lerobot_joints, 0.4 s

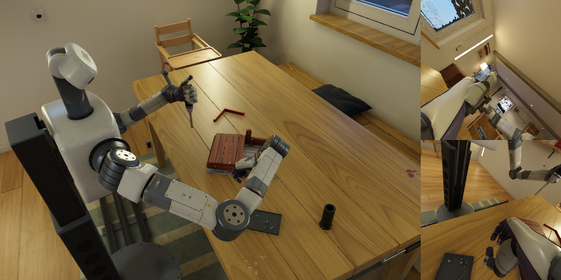R joints 56 49 -54 85 104 -100 -77, 479 -269 132, -15 -9 -99, -38 92 -3, 6, tips 18 32 106, 18 62 107, 6 44 74, -10 40 66, -21 39 60. L joints 25 31 -20 108 139 -54 14, 441 64 388, -58 -77 25, -81 52 -28, 0, tips 68 -94 80, 22 -49 87, 5 -44 82, -11 -42 79, -29 -46 75. Torso joints 682. Base. Camera -34 -925 1037, 39 67 -63, 83 -55 -7
{"right_j1.pos": 55.6, "right_j2.pos": 49.4, "right_j3.pos": -54.1, "right_j4.pos": 84.9, "right_j5.pos": 104.4, "right_j6.pos": -99.8, "right_j7.pos": -76.6, "right_grip.pos": 6, "right_thumb_x.pos": 17.5, "right_thumb_y.pos": 31.7, "right_thumb_z.pos": 105.9, "right_index_x.pos": 18.1, "right_index_y.pos": 62.2, "right_index_z.pos": 107.3, "right_middle_x.pos": 6.3, "right_middle_y.pos": 43.6, "right_middle_z.pos": 74.3, "right_ring_x.pos": -9.6, "right_ring_y.pos": 39.9, "right_ring_z.pos": 66.2, "right_little_x.pos": -21.4, "right_little_y.pos": 39.2, "right_little_z.pos": 59.6, "left_j1.pos": 25.2, "left_j2.pos": 31.2, "left_j3.pos": -20.3, "left_j4.pos": 107.6, "left_j5.pos": 139.1, "left_j6.pos": -53.8, "left_j7.pos": 14.1, "left_grip.pos": 0, "left_thumb_x.pos": 68.0, "left_thumb_y.pos": -93.7, "left_thumb_z.pos": 79.7, "left_index_x.pos": 21.8, "left_index_y.pos": -49.3, "left_index_z.pos": 86.9, "left_middle_x.pos": 4.9, "left_middle_y.pos": -44.4, "left_middle_z.pos": 82.4, "left_ring_x.pos": -11.1, "left_ring_y.pos": -41.8, "left_ring_z.pos": 78.7, "left_little_x.pos": -28.8, "left_little_y.pos": -45.7, "left_little_z.pos": 74.9, "t1.pos": 681.6, "forward.pos": 0.0, "left.pos": 0.0, "turn_left.pos": 0.0}

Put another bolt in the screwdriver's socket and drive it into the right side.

{"right_j1.pos": 62.1, "right_j2.pos": 48.9, "right_j3.pos": -62.2, "right_j4.pos": 81.9, "right_j5.pos": 107.6, "right_j6.pos": -107.8, "right_j7.pos": -89.5, "right_grip.pos": 7, "right_thumb_x.pos": 18.0, "right_thumb_y.pos": 31.7, "right_thumb_z.pos": 105.9, "right_index_x.pos": 18.5, "right_index_y.pos": 61.9, "right_index_z.pos": 107.2, "right_middle_x.pos": 6.3, "right_middle_y.pos": 43.7, "right_middle_z.pos": 74.5, "right_ring_x.pos": -9.6, "right_ring_y.pos": 40.0, "right_ring_z.pos": 65.9, "right_little_x.pos": -21.2, "right_little_y.pos": 39.2, "right_little_z.pos": 59.7, "left_j1.pos": 25.7, "left_j2.pos": 31.9, "left_j3.pos": -20.9, "left_j4.pos": 107.7, "left_j5.pos": 139.7, "left_j6.pos": -53.3, "left_j7.pos": 13.6, "left_grip.pos": 0, "left_thumb_x.pos": 64.7, "left_thumb_y.pos": -95.4, "left_thumb_z.pos": 80.1, "left_index_x.pos": 21.8, "left_index_y.pos": -48.4, "left_index_z.pos": 83.3, "left_middle_x.pos": 5.0, "left_middle_y.pos": -44.5, "left_middle_z.pos": 78.3, "left_ring_x.pos": -11.4, "left_ring_y.pos": -42.2, "left_ring_z.pos": 75.7, "left_little_x.pos": -28.9, "left_little_y.pos": -45.5, "left_little_z.pos": 73.7, "t1.pos": 680.9, "forward.pos": 0.0, "left.pos": 0.2, "turn_left.pos": 0.0}
